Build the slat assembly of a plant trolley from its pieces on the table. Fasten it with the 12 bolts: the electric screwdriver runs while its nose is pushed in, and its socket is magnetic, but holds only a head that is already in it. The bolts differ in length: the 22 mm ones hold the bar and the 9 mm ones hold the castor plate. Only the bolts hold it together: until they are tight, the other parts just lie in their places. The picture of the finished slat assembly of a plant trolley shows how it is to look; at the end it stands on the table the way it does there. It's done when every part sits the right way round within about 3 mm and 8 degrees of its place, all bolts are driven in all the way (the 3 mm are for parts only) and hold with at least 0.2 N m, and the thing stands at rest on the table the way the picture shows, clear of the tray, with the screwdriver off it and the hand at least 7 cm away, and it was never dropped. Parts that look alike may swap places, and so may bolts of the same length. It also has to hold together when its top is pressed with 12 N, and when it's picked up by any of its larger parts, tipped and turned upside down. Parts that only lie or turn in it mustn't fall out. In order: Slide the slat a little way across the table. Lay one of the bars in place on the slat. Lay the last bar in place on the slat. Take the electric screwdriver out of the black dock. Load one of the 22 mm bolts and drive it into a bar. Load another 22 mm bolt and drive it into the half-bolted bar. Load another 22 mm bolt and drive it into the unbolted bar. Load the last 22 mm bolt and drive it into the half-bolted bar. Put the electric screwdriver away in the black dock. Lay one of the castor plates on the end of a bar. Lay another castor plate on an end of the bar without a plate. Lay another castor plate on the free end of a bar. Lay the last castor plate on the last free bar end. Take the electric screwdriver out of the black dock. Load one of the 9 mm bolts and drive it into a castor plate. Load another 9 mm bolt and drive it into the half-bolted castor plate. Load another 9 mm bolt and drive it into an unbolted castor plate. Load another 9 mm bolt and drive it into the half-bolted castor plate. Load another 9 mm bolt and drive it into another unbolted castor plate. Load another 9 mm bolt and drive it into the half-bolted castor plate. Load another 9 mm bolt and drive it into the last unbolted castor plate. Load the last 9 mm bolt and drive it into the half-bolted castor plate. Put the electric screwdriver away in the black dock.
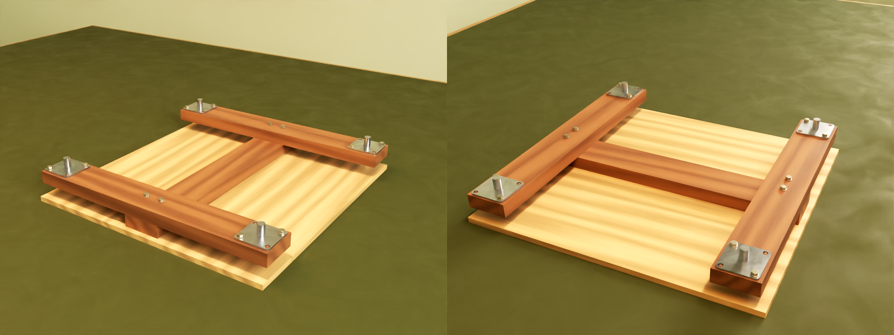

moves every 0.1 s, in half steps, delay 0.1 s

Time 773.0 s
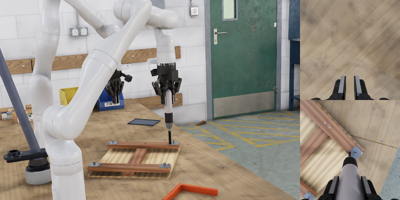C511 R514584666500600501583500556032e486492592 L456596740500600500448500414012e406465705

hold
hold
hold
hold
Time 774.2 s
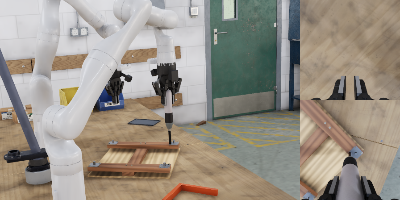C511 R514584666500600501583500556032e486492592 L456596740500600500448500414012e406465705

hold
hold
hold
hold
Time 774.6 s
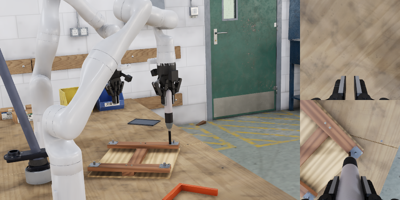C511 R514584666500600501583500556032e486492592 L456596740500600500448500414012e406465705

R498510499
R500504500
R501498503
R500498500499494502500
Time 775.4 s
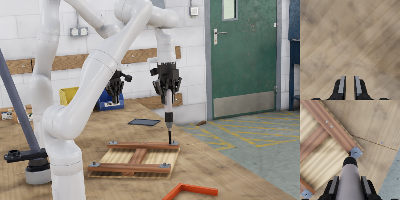C511 R515583666499600500579500561031e487493592 L456596740500600500448500414012e406465705

R500488500
R499482502
R500484496
R497490477
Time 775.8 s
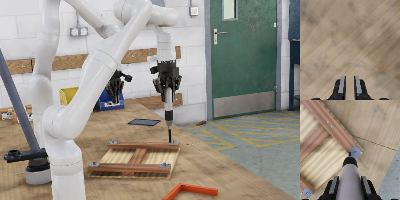C511 R514581666499600500579501561031e486492592 L456596740500600500448500414012e406465705

R497494455500502500500
R497492434
R496494416500502500500
R495492407500504500500e488454419
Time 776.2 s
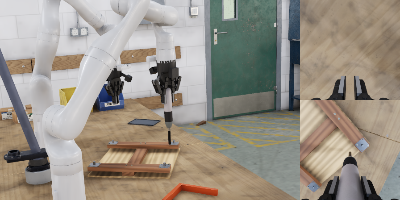C511 R514580655499600500580500561031e485487585 L456596740500600500448500414012e406465705

R494492404
R493492406499502502500
R495492407499504502500
R493494406
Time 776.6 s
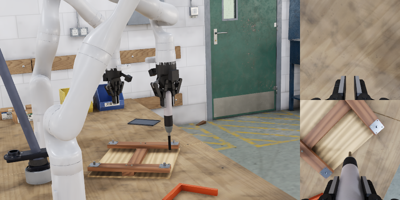C511 R512579632499600501581500558031e479475564 L456596740500600500448500414012e406465705

R494494404497504501500
R494494409
R497496419
R497508445500502500500
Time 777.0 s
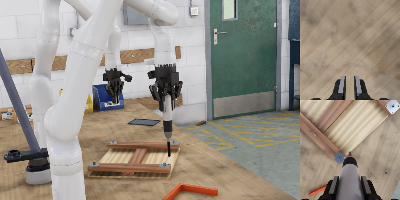C511 R511578613499600500582501557031e471469551 L456596740500600500448500414012e406465705

R497516471
R498512488
hold
hold
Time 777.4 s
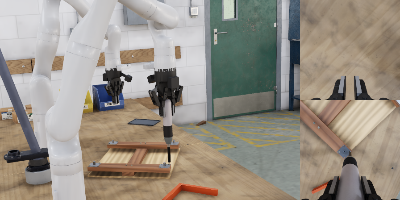C511 R511581609499600501583500556031e469469550 L456596740500600500448500414012e406465705

hold
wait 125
R500500500
R498504499
R498506499
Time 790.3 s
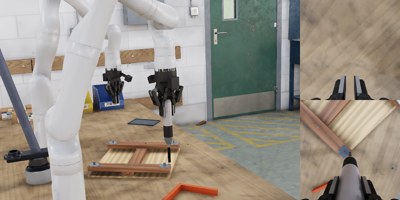C511 R511581609499600500583501556031e470469550 L456596740500600500448500414012e406465705

hold
hold
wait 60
R499498502
hold
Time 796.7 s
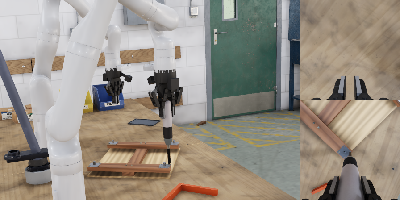C511 R511582609499600500583501556031e470469550 L456596740500600500448500414012e406465705

R499500502
R498504499
R498506499
R499506497
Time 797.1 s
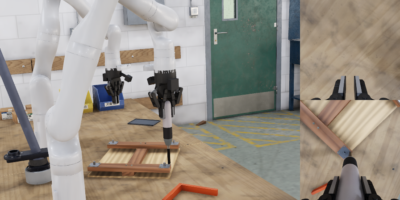C511 R510582609499600500583500556031e470469550 L456596740500600500448500414012e406465705

R499510497
R499512497
R499512497
R496514498
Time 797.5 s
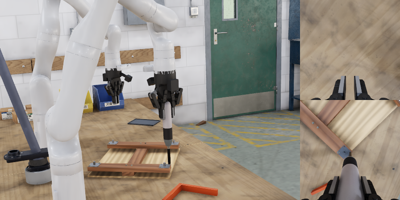C511 R510583609499600500583501556031e470469550 L456596740500600500448500414012e406465705

R498514499
hold
hold
hold
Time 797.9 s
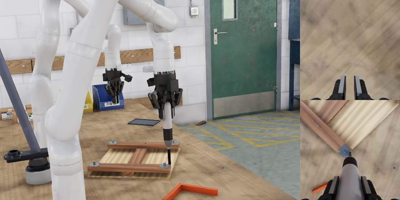C511 R510583608499600499583501556031e470469550 L456596740500600500448500414012e406465705

hold
hold
hold
hold
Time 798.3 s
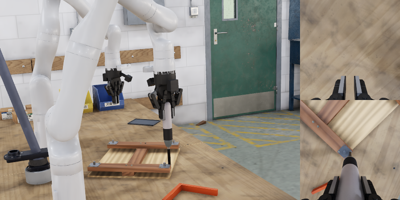C511 R510583609498600500583501556031e470469550 L456596740500600500448500414012e406465705

hold
hold
hold
hold
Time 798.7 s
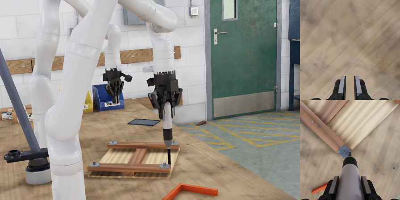C511 R510583609499600500583501556031e470469550 L456596740500600500448500414012e406465705

hold
hold
hold
hold
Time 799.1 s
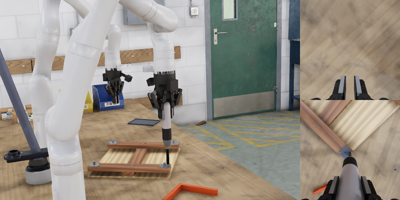C511 R510583609499600501583500556031e470469550 L456596740500600500448500414012e406465705

hold
hold
hold
hold
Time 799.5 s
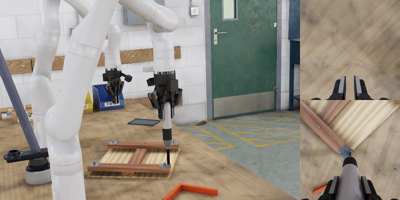C511 R510583609498600500583502556031e470469551 L456596740500600500448500414012e406465705

hold
hold
R494510498
R501504503
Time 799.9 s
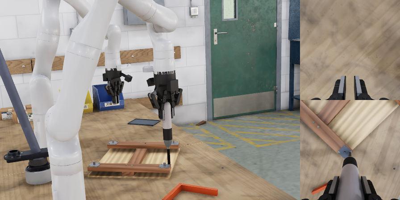C511 R510583609498600501583501556031e470469550 L456596740500600500448500414012e406465705

R505500498499498497500
R499500497496492500500
R496500500498490504500
R497500501501494503500
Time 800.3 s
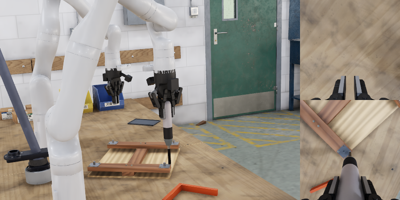C511 R510582609500600500580500560031e470469550 L456596740500600500448500414012e406465705

R498498499502496501500
R500496500
R500490500
R502486501
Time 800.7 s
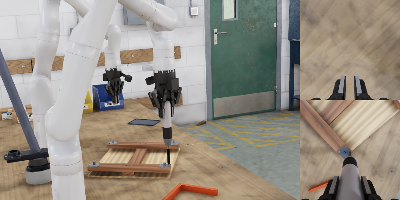C511 R510582609499600501579500561031e469469550 L456596740500600500448500414012e406465705

R502486501
hold
hold
hold
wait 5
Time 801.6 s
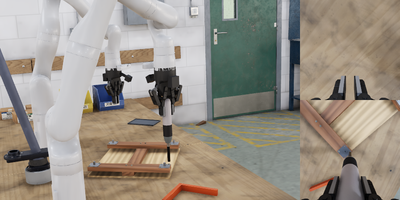C511 R510580609499600501579500561031e469469549 L456596740500600500448500414012e406465705

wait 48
R498502499
R498508499
R500508500
hold
R500498500
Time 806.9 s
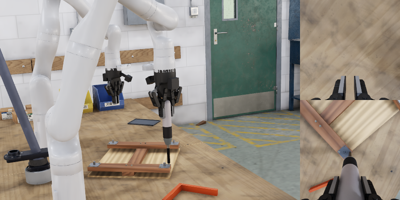C511 R510582609499600501579500561031e470469550 L456596740500600500448500414012e406465705

R500498500
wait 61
R501500498
hold
R500502500
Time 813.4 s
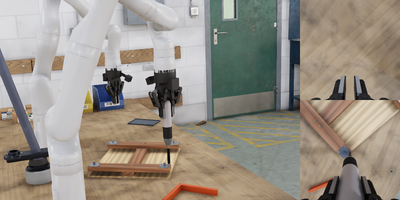C511 R510582609499600501579500561031e470469550 L456596740500600500448500414012e406465705

R500504500
R500508500
R501510498
R499512497
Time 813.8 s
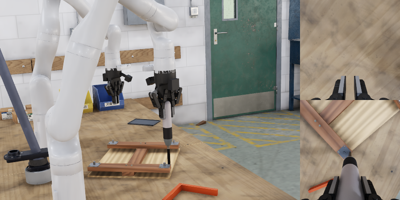C511 R510583609499600501579500561031e470469550 L456596740500600500448500414012e406465705

R499512497
R499512497
R499512497
hold
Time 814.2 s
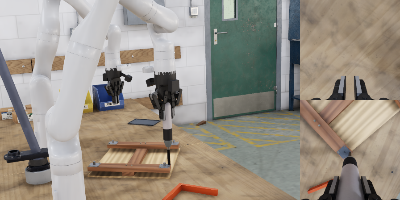C511 R510584609499600501579500562032e470469550 L456596740500600500448500414012e406465705

hold
hold
hold
hold
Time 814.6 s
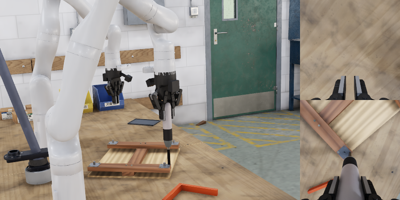C511 R510584609499600501579500561032e470469550 L456596740500600500448500414012e406465705

hold
hold
hold
hold
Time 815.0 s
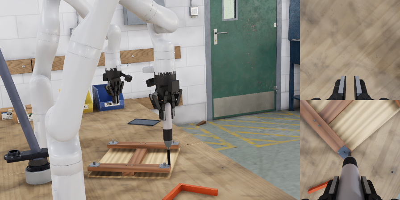C511 R510584609499600501579500561031e470469550 L456596740500600500448500414012e406465705

hold
R498504499
R500498500
R500496500500498500500
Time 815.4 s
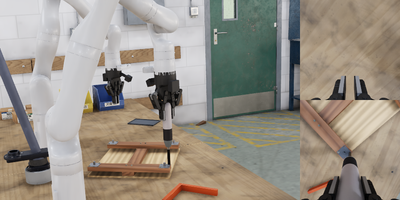C511 R510583609499600501579500561031e470469550 L456596740500600500448500414012e406465705

R498498499500492500500
R498496499500490500500
R500494500500492500500
R500492500
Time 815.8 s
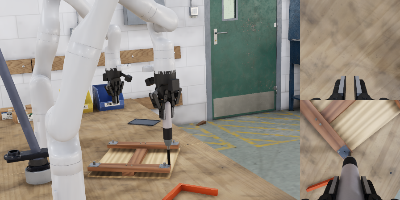C511 R510583609500600501576500565031e470469549 L456596740500600500448500414012e406465705

R500490500
R500488500
R502486501
R492486494500504500500
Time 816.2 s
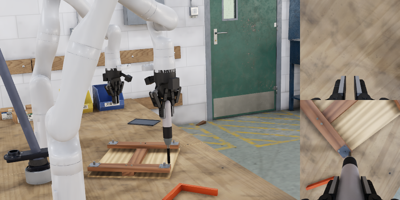C511 R510582609499600501575500566031e470469549 L456596740500600500448500414012e406465705

R471490482500512500500
R461498475500516500500
R464504477500516500500
R475506481500512500500
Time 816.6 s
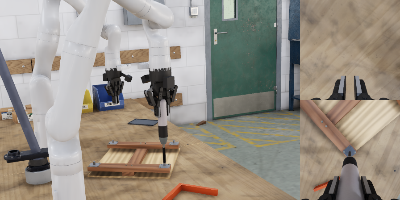C511 R505580606500600501580500560031e464467547 L456596740500600500448500414012e406465705

hold
hold
hold
hold
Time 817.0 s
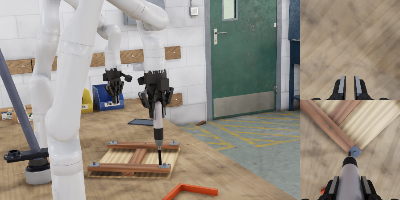C511 R502581603500600501583500556031e460466546 L456596740500600500448500414012e406465705

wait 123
R498500499
R498504499
hold
R500500500
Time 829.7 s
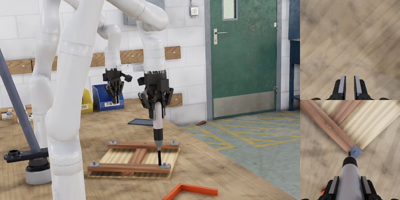C511 R502582603500600501583500556031e461466546 L456596740500600500448500414012e406465705

hold
hold
hold
R500498500
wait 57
R501500498
R501502498
R500504500
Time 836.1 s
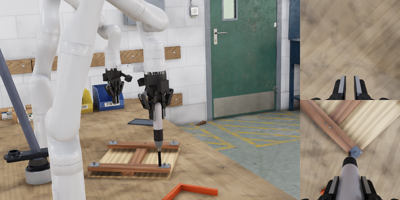C511 R502582603500600501583500556031e461466546 L456596740500600500448500414012e406465705

R500504500
R500508500
R499510497
R498510499
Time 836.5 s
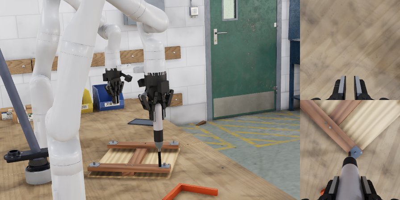C511 R502583603500600501583500556031e461466546 L456596740500600500448500414012e406465705

R498512499
R496514498
R497510497
hold
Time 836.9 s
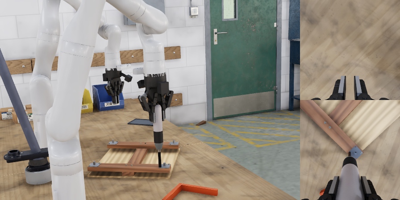C511 R502584603500600501582500557031e461466546 L456596740500600500448500414012e406465705

hold
hold
hold
hold
